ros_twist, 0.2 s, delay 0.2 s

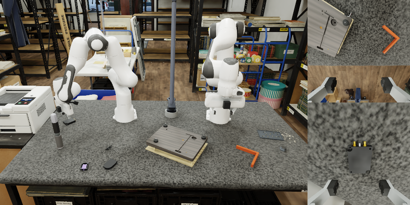R 146 -780 70, 0 0 -100, 67 74 0, 73. L 503 247 301, 1 0 -100, 0 100 0, 80. Camera 1585 -92 879, -90 -3 -44, -3 100 0

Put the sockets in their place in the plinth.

right_twist: {linear: {x: 0.006, y: 0.002, z: -0.080}, angular: {x: 0.00, y: 0.00, z: 0.00}}
right_gripper: {position: 0.073}
left_twist: {linear: {x: 0.000, y: 0.000, z: 0.000}, angular: {x: 0.00, y: 0.00, z: 0.00}}
left_gripper: {position: 0.080}
